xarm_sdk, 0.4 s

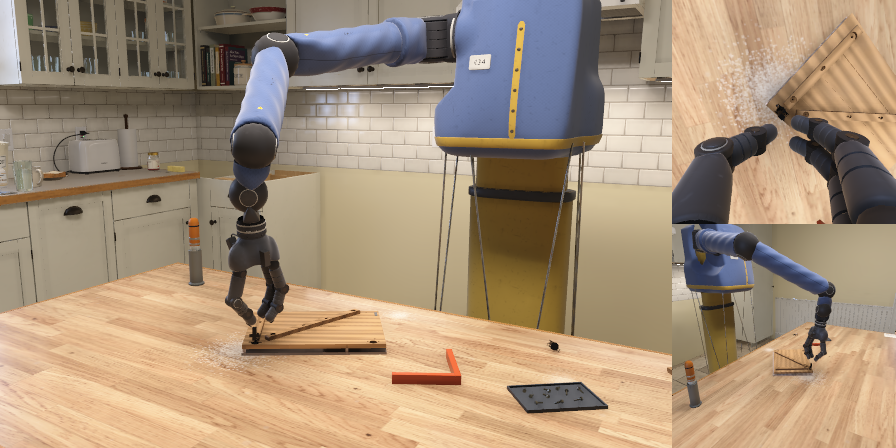R 893 -257 96, -13 -4 -99, -95 29 11, 16, tips 0 -20 176, 15 18 178, -15 18 178. Base. Camera 1841 539 523, -83 -53 -19, -54 84 0
arm.set_servo_cartesian([893.4, -257.2, 96.3, 173.6, -4.5, -106.2])
arm.set_gripper_position(89)
arm.move_thumb(0.0, -20.2, 176.4)
arm.move_index(15.2, 18.2, 178.4)
arm.move_middle(-15.2, 18.3, 177.9)
base.move(0.0, 0.0, 0.0)

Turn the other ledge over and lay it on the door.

arm.set_servo_cartesian([892.9, -257.7, 98.6, 173.6, -4.6, -106.2])
arm.set_gripper_position(87)
arm.move_thumb(0.0, -20.4, 176.4)
arm.move_index(15.2, 18.3, 178.3)
arm.move_middle(-15.2, 18.4, 177.8)
